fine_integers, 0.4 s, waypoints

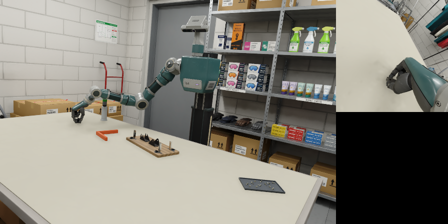R 521 -564 16, -1 0 -100, 77 -64 0, 2, tips 15 33 125, 16 57 126, 6 44 71, -10 41 63, -22 40 57. Base. Camera 1478 867 420, -79 -59 -18, -61 79 9
52117,-56381,1633,-28455,-13255,85,189,1497,3335,12451,1588,5693,12568,647,4354,7107,-967,4095,6337,-2151,3988,5706,0,0,0

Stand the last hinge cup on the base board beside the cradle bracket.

51863,-56678,3331,-28471,-13093,162,33,1511,3597,12383,1598,5421,12442,644,4345,7085,-969,4107,6337,-2142,3988,5697,13,-45,-4
